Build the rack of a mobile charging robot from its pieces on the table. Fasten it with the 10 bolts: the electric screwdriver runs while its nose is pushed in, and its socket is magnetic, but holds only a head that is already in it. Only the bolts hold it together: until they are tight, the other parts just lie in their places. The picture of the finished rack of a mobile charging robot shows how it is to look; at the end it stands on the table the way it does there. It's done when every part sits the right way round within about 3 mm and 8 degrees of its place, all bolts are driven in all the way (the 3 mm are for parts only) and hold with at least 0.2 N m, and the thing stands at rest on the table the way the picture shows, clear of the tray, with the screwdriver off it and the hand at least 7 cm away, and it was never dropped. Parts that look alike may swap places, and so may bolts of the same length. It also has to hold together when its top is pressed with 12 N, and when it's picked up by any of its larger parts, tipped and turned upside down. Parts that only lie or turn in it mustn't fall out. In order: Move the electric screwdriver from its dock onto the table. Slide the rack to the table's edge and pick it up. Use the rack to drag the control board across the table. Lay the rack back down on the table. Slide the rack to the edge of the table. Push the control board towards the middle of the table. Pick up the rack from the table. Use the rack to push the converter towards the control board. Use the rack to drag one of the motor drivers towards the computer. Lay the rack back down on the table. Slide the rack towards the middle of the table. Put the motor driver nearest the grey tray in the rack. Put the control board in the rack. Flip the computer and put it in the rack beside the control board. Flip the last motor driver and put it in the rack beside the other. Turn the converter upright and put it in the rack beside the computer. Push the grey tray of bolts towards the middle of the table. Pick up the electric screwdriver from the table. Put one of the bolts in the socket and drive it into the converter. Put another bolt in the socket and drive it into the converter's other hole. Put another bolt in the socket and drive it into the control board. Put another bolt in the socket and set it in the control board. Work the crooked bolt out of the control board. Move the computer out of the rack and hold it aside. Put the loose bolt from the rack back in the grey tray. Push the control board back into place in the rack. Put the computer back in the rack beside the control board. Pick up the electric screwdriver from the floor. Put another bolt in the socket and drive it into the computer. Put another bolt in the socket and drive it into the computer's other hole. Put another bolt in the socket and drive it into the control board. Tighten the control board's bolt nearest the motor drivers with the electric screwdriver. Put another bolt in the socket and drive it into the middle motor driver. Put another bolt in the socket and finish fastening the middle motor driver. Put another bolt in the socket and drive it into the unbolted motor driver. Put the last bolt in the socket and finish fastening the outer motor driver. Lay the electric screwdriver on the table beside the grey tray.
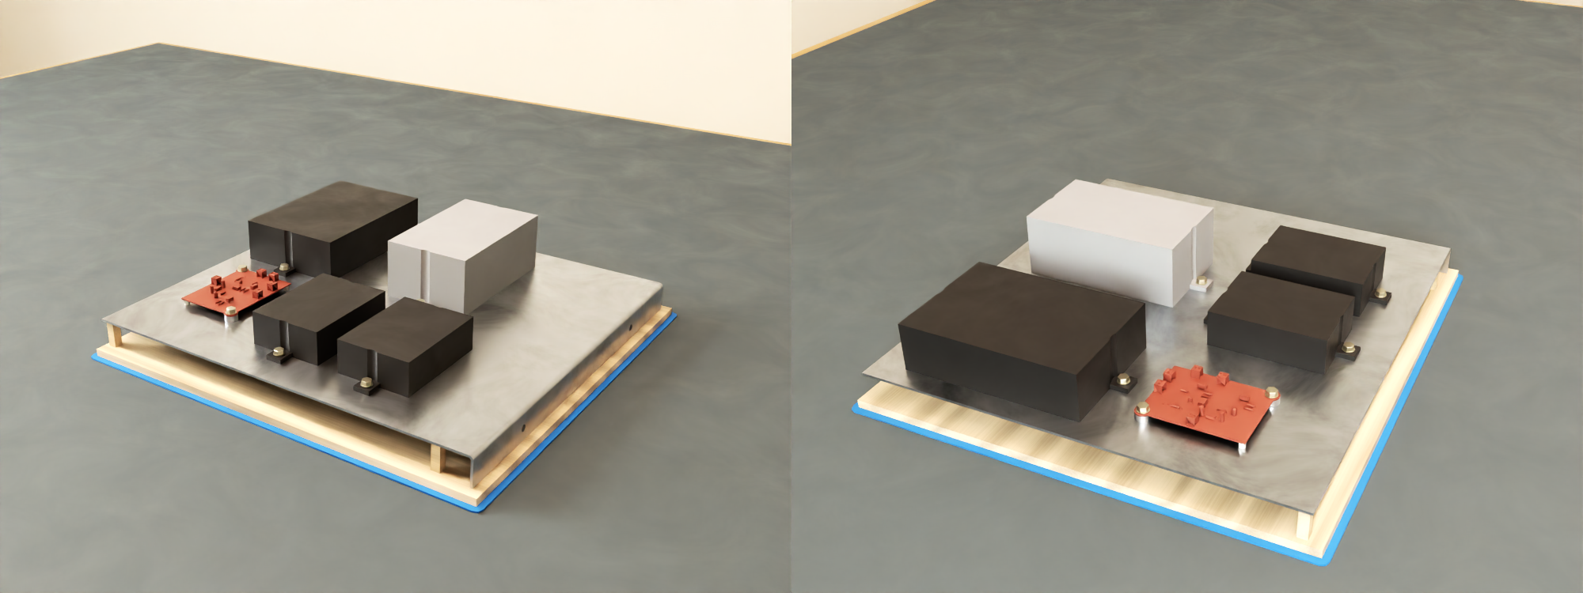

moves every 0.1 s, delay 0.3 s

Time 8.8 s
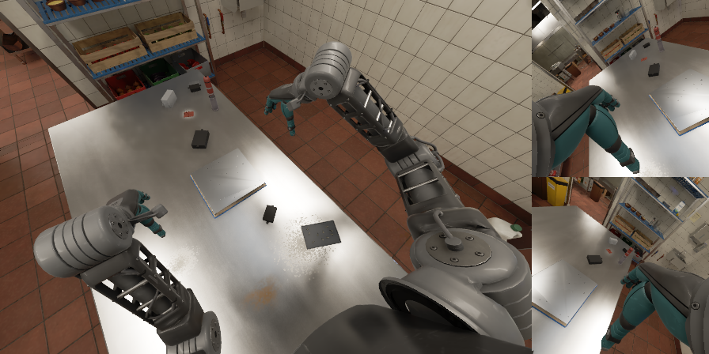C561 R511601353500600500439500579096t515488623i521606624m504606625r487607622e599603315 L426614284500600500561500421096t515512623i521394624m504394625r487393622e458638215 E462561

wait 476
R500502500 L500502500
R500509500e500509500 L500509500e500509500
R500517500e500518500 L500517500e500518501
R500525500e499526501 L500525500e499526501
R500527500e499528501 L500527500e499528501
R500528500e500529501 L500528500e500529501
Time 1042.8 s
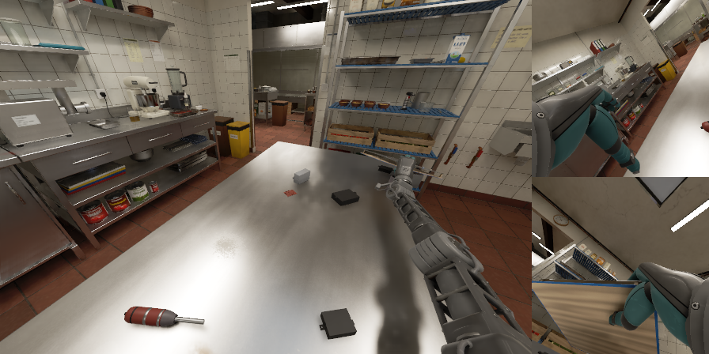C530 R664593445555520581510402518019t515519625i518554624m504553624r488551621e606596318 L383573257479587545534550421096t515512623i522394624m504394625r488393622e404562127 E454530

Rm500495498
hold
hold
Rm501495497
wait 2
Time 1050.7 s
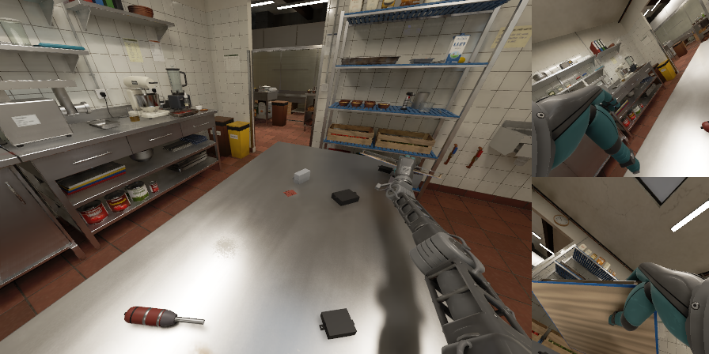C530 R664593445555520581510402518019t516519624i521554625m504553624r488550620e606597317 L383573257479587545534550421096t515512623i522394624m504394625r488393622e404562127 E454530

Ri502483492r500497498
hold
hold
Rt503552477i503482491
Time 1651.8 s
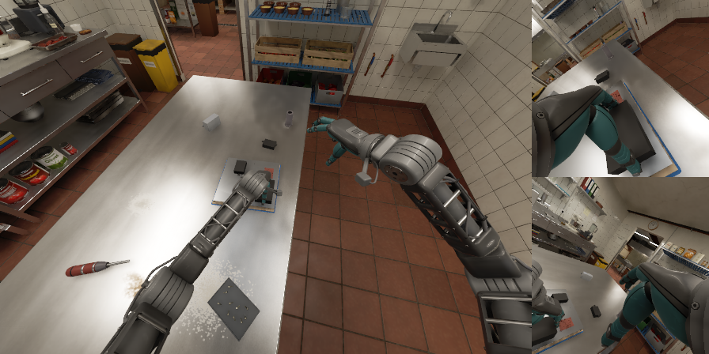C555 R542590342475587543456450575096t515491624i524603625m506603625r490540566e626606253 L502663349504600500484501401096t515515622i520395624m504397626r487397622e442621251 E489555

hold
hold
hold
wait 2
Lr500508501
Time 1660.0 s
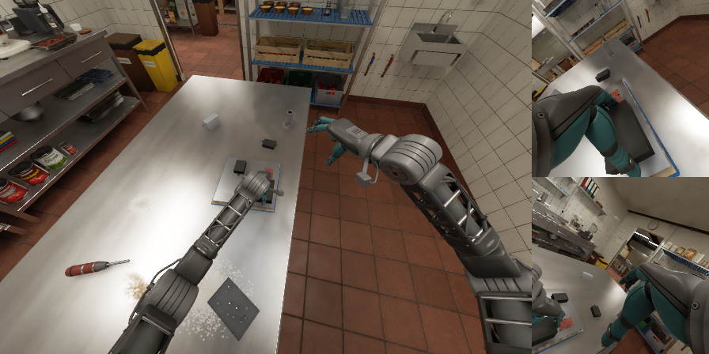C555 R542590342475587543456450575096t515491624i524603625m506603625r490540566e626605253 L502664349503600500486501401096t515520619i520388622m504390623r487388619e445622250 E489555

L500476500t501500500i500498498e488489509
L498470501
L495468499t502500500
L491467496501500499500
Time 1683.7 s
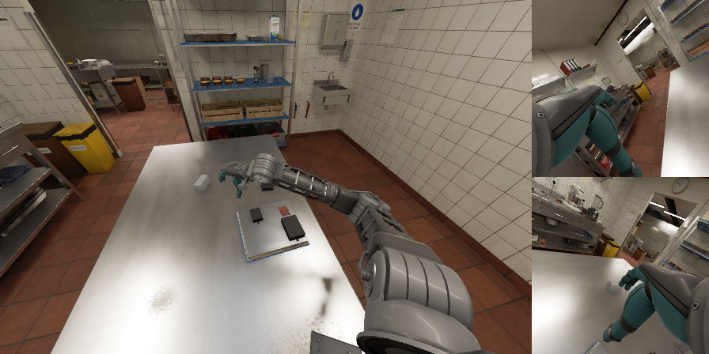C540 R464625381474596512432473568085t515497624i523597625m506597625r490540566e578614339 L379600217464586536561551439096t515521619i521387621m504385621r487385617e444617114 E435540

R525520545496515495500t500490499i500504499m500504500r500500503e496494505
R526519545496515495500t499486499i500506499m500505500
R526518544496516495500
R526519544496515495500t500498499i501500500m500499500
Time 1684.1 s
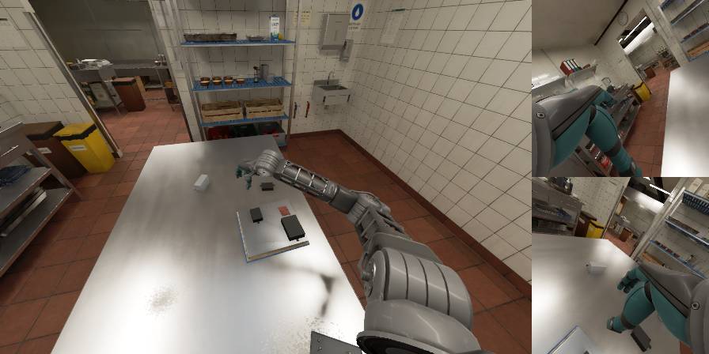C540 R475634399482598510447482583058t516514626i523587626m506588625r490541563e578614339 L379600217464586536561551439096t515521619i521387621m504385621r487385617e444617114 E435540

R525520544496515496500i500499500m500499500
R526521545496515496500t500501500
R525522544496516495500t500507501i499496500m500496500r500500499
R524523542497515495500t500502500i500499500m500499500r500499500
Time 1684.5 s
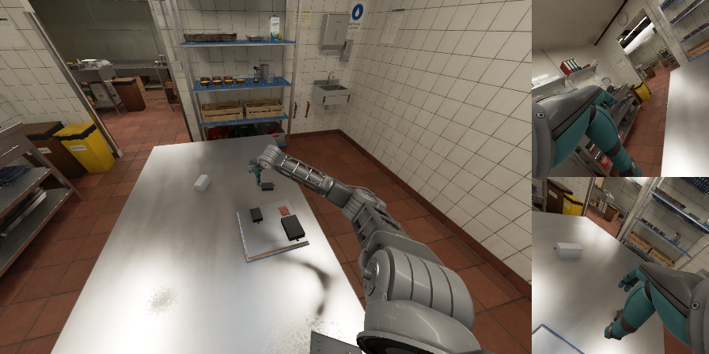C540 R486642417491599507465491593077t515501625i524593625m506593625r490541566e574612341 L379600217464586536561551439096t515521619i521387621m504385621r487385617e444617114 E435540

R519528533498512496500t500499500
R514533523499508498500t500497500
R507533511499504499500
R502525504r500501500
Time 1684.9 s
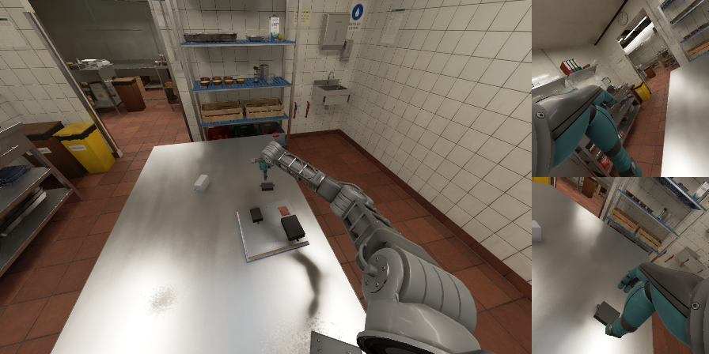C540 R497651435498600501486498599069t515506625i523590625m506590625r490540566e565611344 L379600217464586536561551439096t515521619i521387621m504385621r487385617e444617114 E435540

R499514501
hold
hold
hold
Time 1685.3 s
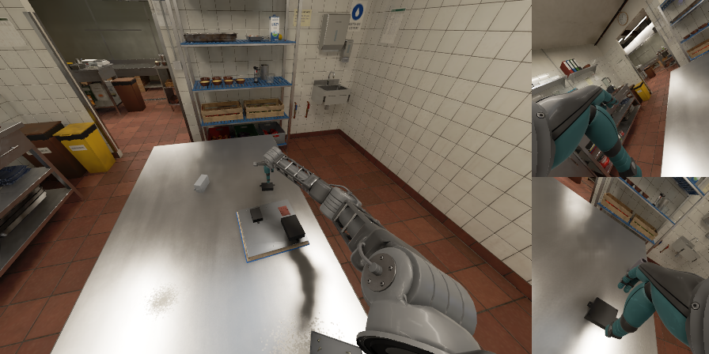C540 R501663441500600499493501600073t515503625i524591625m506591625r490540566e558614344 L379600217464586536561551439096t515521619i521387621m504385621r487385617e444617114 E435540

hold
hold
Li500497498
Li500497498
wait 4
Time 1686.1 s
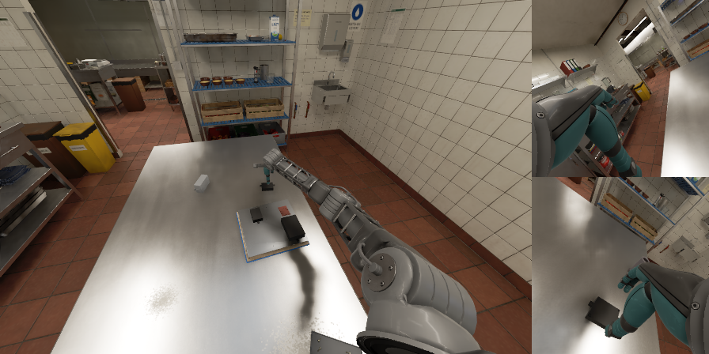C540 R501664441500600500493500600073t515503625i524591625m506591625r490541566e558614344 L379600217464586536561551439096t515521619i521387621m504385621r487385617e444617114 E435540

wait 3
R500501500
R500508500
R500517500
R500523500
R500524500
R500523500
R500520500
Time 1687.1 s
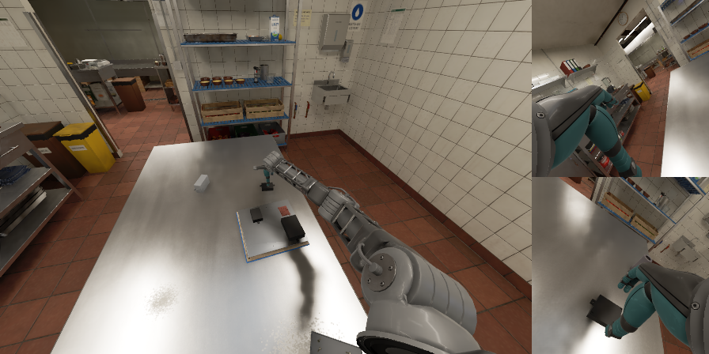C540 R501669441500600500493500600073t515503625i524591625m506591625r490541566e557615343 L379600217464586536561551439096t515521619i521387621m504385621r487385617e444617114 E435540

R500517500
R500514500
R499509500
hold
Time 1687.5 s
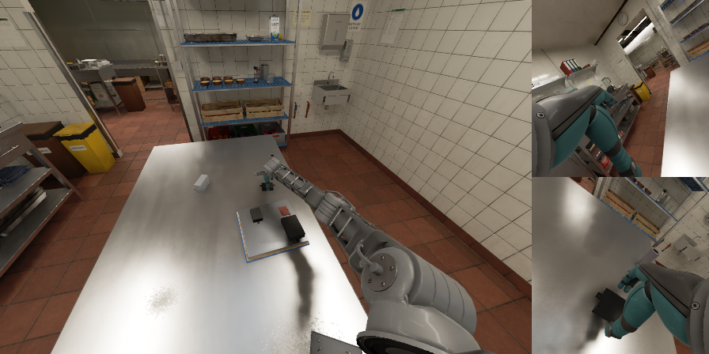C540 R501678441500600499493501600073t515503625i524591625m506591625r490541566e554617342 L379600217464586536561551439096t515521619i521387621m504385621r487385617e444617114 E435540

hold
hold
hold
hold
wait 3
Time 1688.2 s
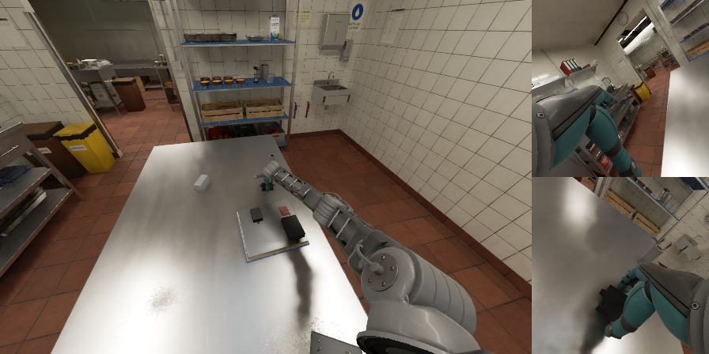C540 R500681441500600500493500600073t515503625i524591625m506591625r490541566e552619342 L379600217464586536561551439096t515521619i521387621m504385621r487385617e444617114 E435540

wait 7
Rt500499500i500499500m500499500
Rt500510500i500488500m500488500
hold
Rt500509500i500489500m500488500
Rt500509500m500495500
Rt500509500i500495500m500495500
Rt500508500i500495500m500501500
Rt501507498i500495499m500495498r500500499
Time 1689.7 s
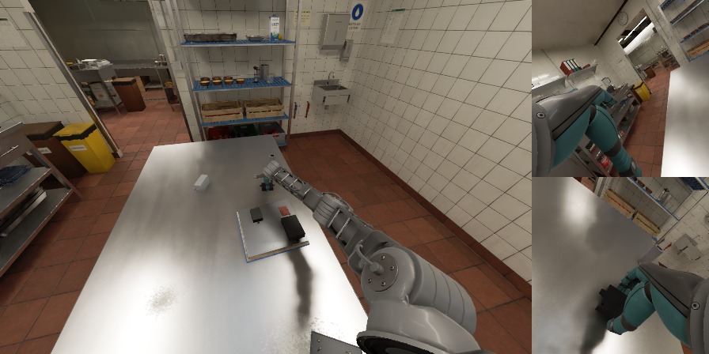C540 R500681441500600500493500600052t515512625i524579626m506579625r490541566e552619342 L379600217464586536561551439096t515521619i521387621m504385621r487385617e444617114 E435540

Rt502525494i499486497m500486496r500500497
Rt504540485i498478494m499478492
Rt504543484i498478494m499479492r500500497
Rt504545483i497475493m499476492r500500497
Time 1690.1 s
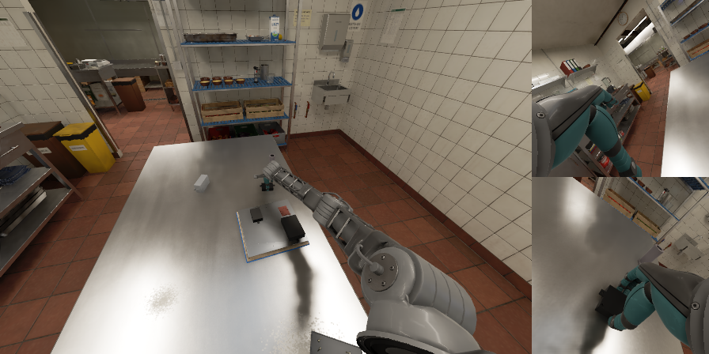C540 R500681441500600500493500600045t515517625i524576626m506577625r490541566e552619342 L379600217464586536561551439096t515521619i521387621m504385621r487385617e444617114 E435540

Rt504544483
Rt504541485i497476494m499477493r500500497
Rt503535489i498480496m499481494
Rt503528493i499485497m499485496r500501497
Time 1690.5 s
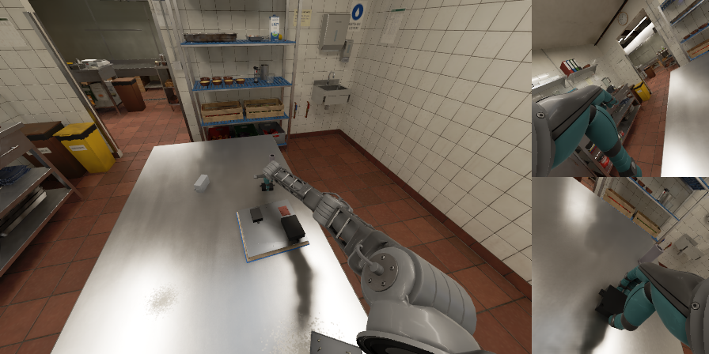C540 R500681441500600500493500600042t515518624i524575625m507575625r490541562e552619342 L379600217464586536561551439096t515521619i521387621m504385621r487385617e444617114 E435540

Rt502519496i499489498m500489497r500501497
Rt501513498i499492499m500492498
Rt500510499i499494499m500494499r500501498
hold
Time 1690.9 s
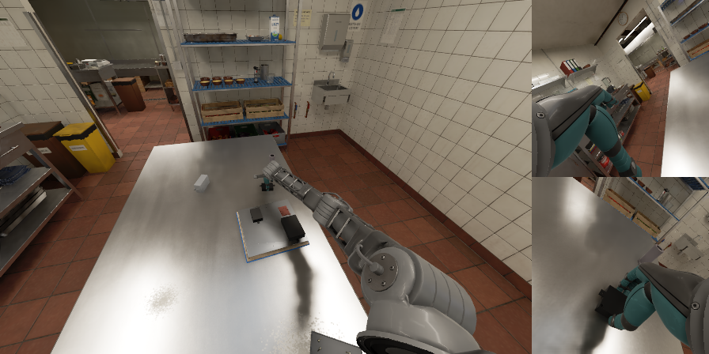C540 R500681441500600500493500600042t515517625i524574626m506574625r490541558e552619342 L379600217464586536561551439096t515521619i521387621m504385621r487385617e444617114 E435540

Rt501520496i499491498m500491497
Rt502530493i499486497m500486496
Rt503535490i499483496m499484495
Rt503536489i499482496m499483494
Rr500501500
Rt503533491i498483496
Rt502531492i498484496m499485495
Rt502527493i498486497m499487496
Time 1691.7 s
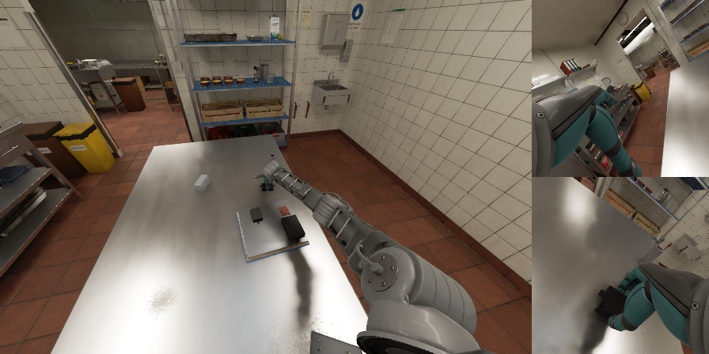C540 R500681441500600500493500600042t515517625i524574626m506574625r490543556e552619342 L379600217464586536561551439096t515521619i521387621m504385621r487385617e444617114 E435540

Rt501523495i499488498m500489497
Rt501520496i499490498m500490497
Rt501519496
Rm500491497
Rt502523495i499489498m500489497 Li500497498
Rt502530493i498485497m499486496 Li500497498
Rt503535490i498483496m499484495
Rm499483495 Li501496497
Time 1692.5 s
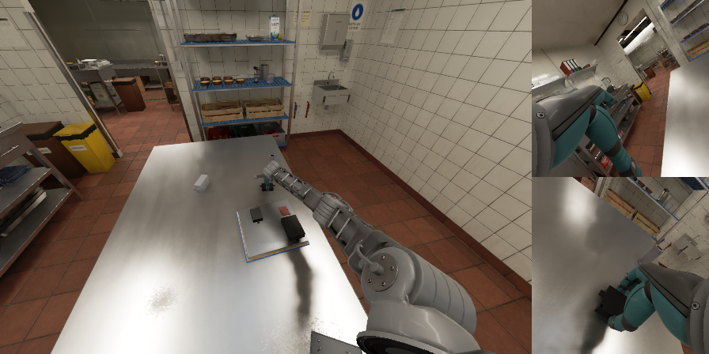C540 R500681441500600500493500600043t515516624i524574625m507574625r490543556e552619342 L379600217464586536561551439096t515521619i521387621m504385621r487385617e444617114 E435540

hold
Rt503533491m500484495
Rt503531492i499484496m500485495 Li500496497
Rt502528494i499486497m499486496
Rt502525494i499488497m499488496
Rt502523496i499489498m499489497
Rt501521496i499490498m500490497
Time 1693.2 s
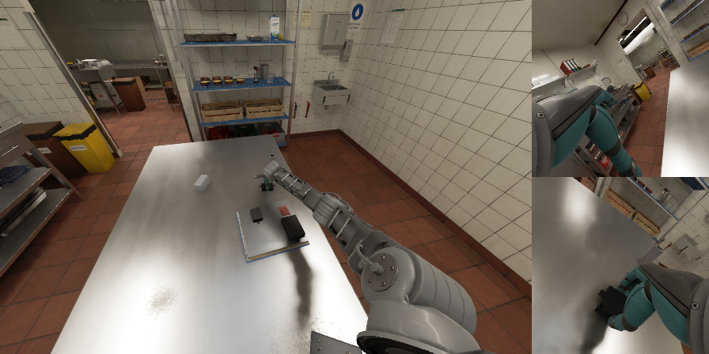C540 R500681441500600500493500600042t515516624i524574625m507574625r490543556e552619342 L379600217464586536561551439096t515521619i521387621m504385621r487385617e444617114 E435540

Rt501522496i499489498
Rt502524495m500489497
Rt502527494i499487497m499488496
Rt502530493i498486497m499486496
Rt502531492i498485497m499485495
R500497500t503532492
R501488500
R501478501t502530492m500486495
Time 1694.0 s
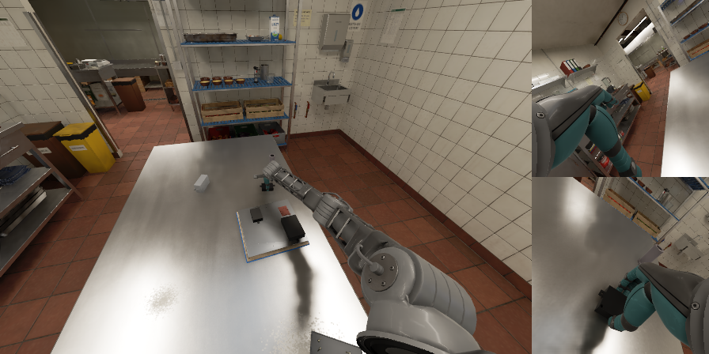C540 R500681441500600500493500600043t515516624i524574625m506574625r490543556e552619342 L379600217464586536561551439096t515521619i521387621m504385621r487385617e444617114 E435540

R501470501t502529493i499486497m500486496
R500466499t502527494m500487496
R500467495t502526494i499487497e515489505
R501467490t502525494m500488496
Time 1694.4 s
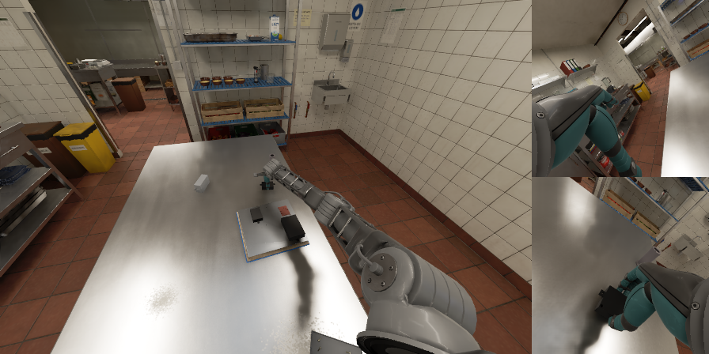C540 R501677441500600500493500600042t515516624i523574626m506574625r490543556e554618342 L379600217464586536561551439096t515521619i521387621m504385621r487385617e444617114 E435540

R504467482500498500500t502524495i499488497
R506467474501496501500
R507469465501495501500
R507471459501494501500t502527494m499488496
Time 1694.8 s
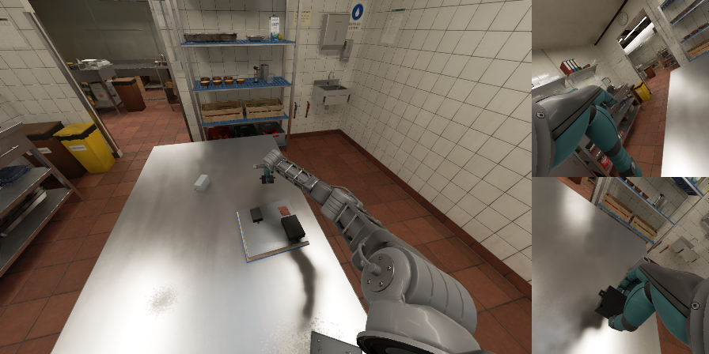C540 R501663439500600500493500600043t515516624i524574625m507574625r490543556e560614344 L379600217464586536561551439096t515521619i521387621m504385621r487385617e444617114 E435540

R507471458500494500500i499487497m499487496
R508470459500494500500t502529493
R508468461500494501500
R507467462500495501500
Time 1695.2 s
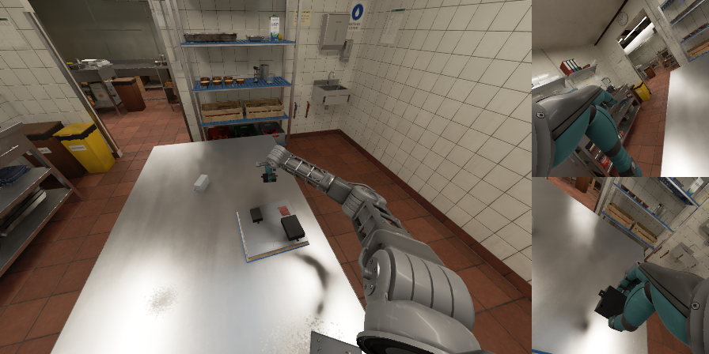C540 R503650426499600502487498599043t515516624i524573625m507573625r490543556e577609342 L379600217464586536561551439096t515521619i521387621m504385621r487385617e444617114 E435540

R506464464499500500500t502528493
R504461468498506499500i498487497
R502460473498509498500
R501462478498509498500t502527494
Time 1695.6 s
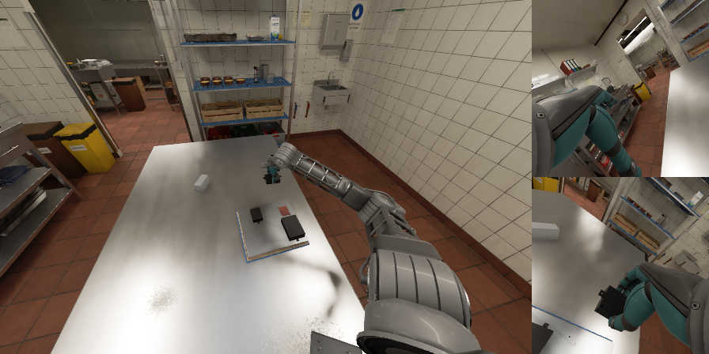C540 R506637409498600503479496598042t515516624i524573625m507574625r490543556e587612336 L379600217464586536561551439096t515521619i521387621m504385621r487385617e444617114 E435540

R502471484498508499500
R502481490498506499500
R501491495
hold
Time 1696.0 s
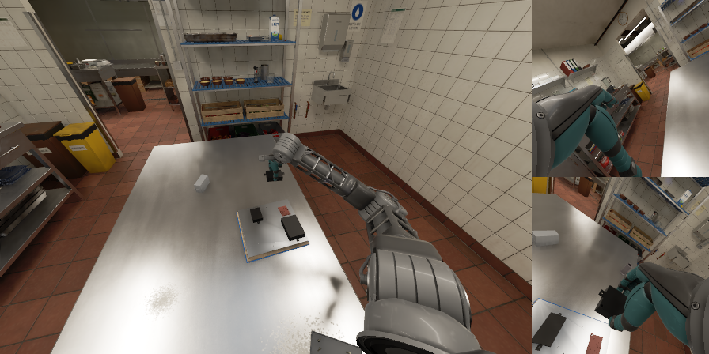C540 R507622397500600502488498599042t515516624i524573625m506574625r490543556e587610337 L379600217464586536561551439096t515521619i521387621m504385621r487385617e444617114 E435540

hold
hold
hold
hold
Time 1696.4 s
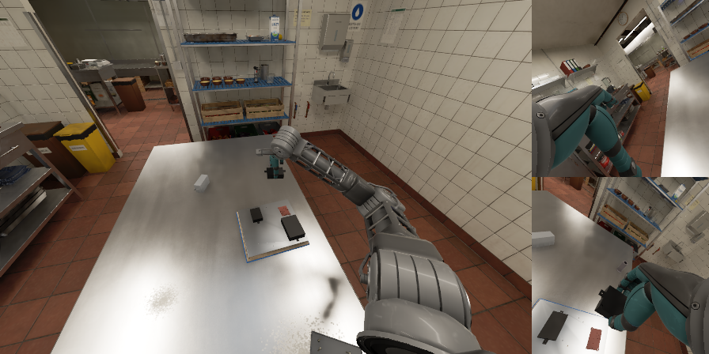C540 R507616395500600500494500600042t515516624i524573625m506573625r490543556e585608339 L379600217464586536561551439096t515521619i521387621m504385621r487385617e444617114 E435540

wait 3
B500500498
B499499491
B498499480
B497498469
B497497458
B496497449
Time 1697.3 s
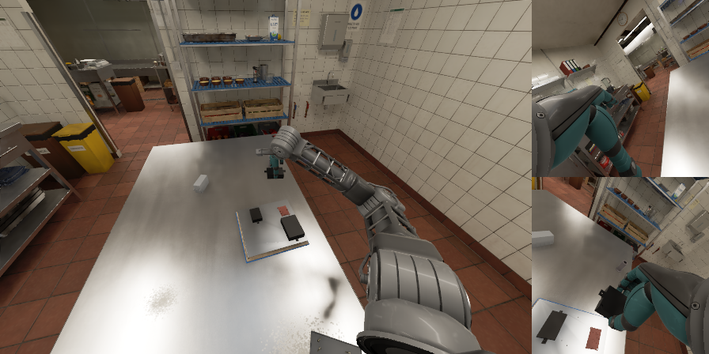C540 R508617395500600500494500600042t515516624i524573625m506573625r490543556e586608339 L379600218464586536561551439096t515521619i521387621m504385621r487385617e444617115 E435540

B495496440
B495495433
B495494427
Rt503527494 B495494422
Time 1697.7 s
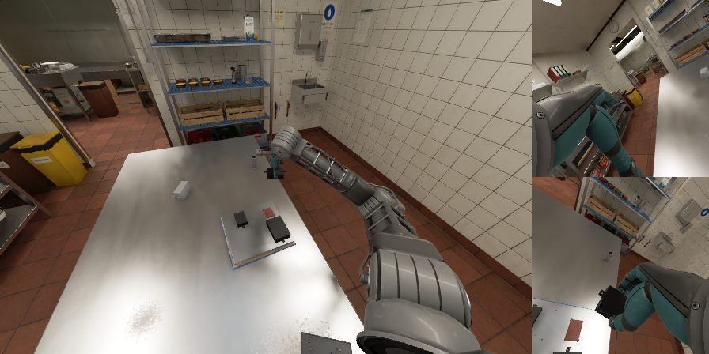C540 R513609396500600500494500600042t515516624i524573625m506573625r490543556e590600340 L383592219464586536561551439096t515521619i521387621m504385621r487385617e448609116 E435540

B494493419
B494492416
B495492416
B496492416
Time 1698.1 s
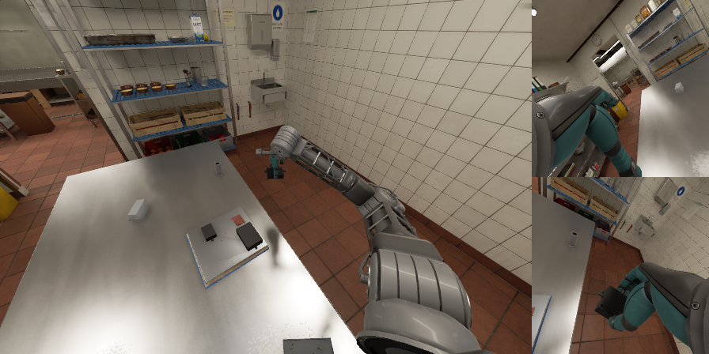C540 R514613395500600500496500600042t515516624i524573625m506573625r490543556e591604337 L382597220465586536560550438096t515521619i521387621m504385621r487385617e444614116 E435540

Rt502528494 B497492419
B498492423
B498493428
Rt501526494 B498493434
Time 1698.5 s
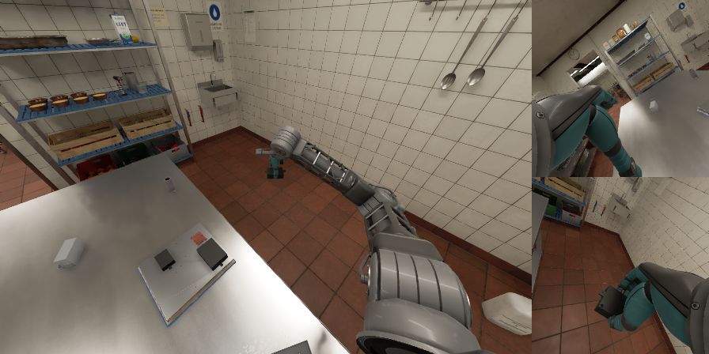C540 R515615400500600500497500600042t516516624i524573625m506573625r490543556e591607342 L382599226465586537559550437096t515521619i521387621m504385621r487385617e443616121 E435540

B499494442
B499495451
Rt502527494 B499496461
B500497471
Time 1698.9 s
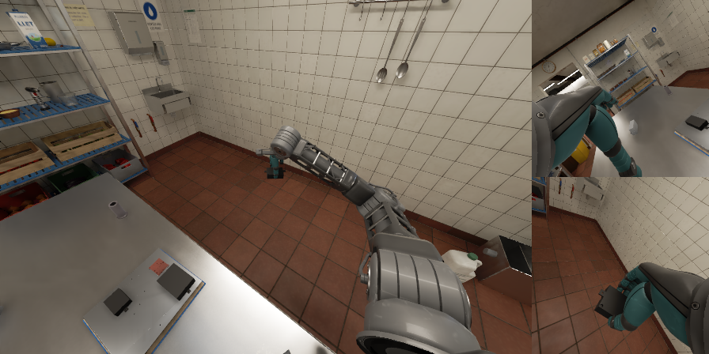C541 R516616394500600500496500600042t515516625i524573625m506573625r490543556e592607336 L383599220465586537560550437096t515521619i521386621m504385621r487385617e444616116 E435540

Rt502526494 B500498481
hold
hold
hold
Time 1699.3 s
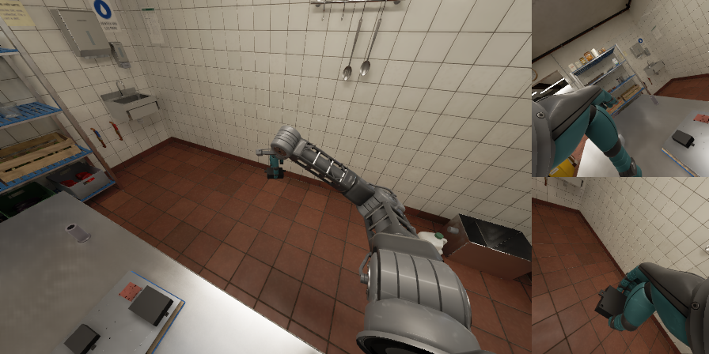C540 R511615395500600500493500600042t515516624i524573625m506573625r490543556e589606339 L384599217464586535562550440096t515521619i521386621m504385621r487385617e449616114 E435540

hold
Li500497498
Li500497498
hold
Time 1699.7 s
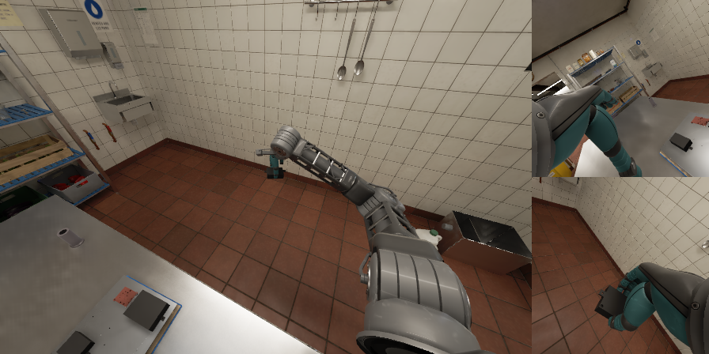C540 R510615395500600500492500600042t515516624i524573625m506573625r490543556e588606340 L384598215464586535562551440096t515521619i521386621m504385621r487385617e450616113 E435540

hold
hold
hold
hold
hold
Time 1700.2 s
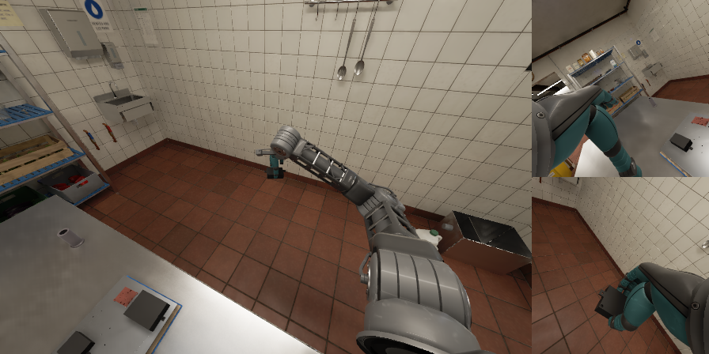C540 R510615395500600500492500600042t515516624i524573625m506573625r490543556e588606340 L384599215464586535562551440096t515521619i521387621m504385621r487385617e450616113 E435540

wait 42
Lt500499500i501499499m501501500r500503501
Lt500496502i502503501m501503501r500526502
Lt500493504i502506503m502506504r501562486
Lt500492504i502504502m502507504r502566460
Lr503543453
Lt500497501r502514468
hold
